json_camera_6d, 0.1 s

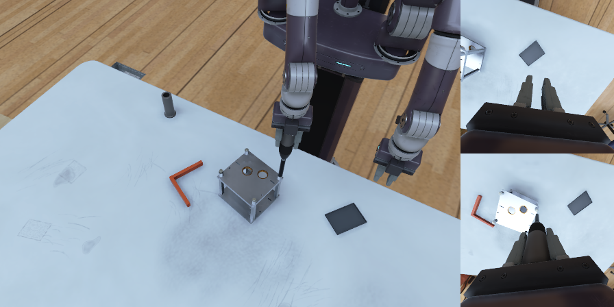R 153 -32 970, 0 61 79, 99 12 -10, 38. L 406 63 952, 0 58 81, 90 35 -25, 22. Base. Camera 1863, 0 -58 -81
{"right": {"position": [0.153, -0.032, 0.970], "rotation": [0.158, -0.782, 0.604, 0.987, 0.125, -0.097], "gripper": 0.038}, "left": {"position": [0.406, 0.063, 0.952], "rotation": [0.427, -0.738, 0.523, 0.904, 0.346, -0.250], "gripper": 0.022}, "base": [0.000, 0.000, 0.000]}

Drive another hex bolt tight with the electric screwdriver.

{"right": {"position": [0.155, -0.035, 0.973], "rotation": [0.158, -0.788, 0.596, 0.987, 0.126, -0.095], "gripper": 0.000}, "left": {"position": [0.406, 0.063, 0.952], "rotation": [0.427, -0.738, 0.522, 0.904, 0.345, -0.251], "gripper": 0.022}, "base": [0.000, 0.000, 0.000]}
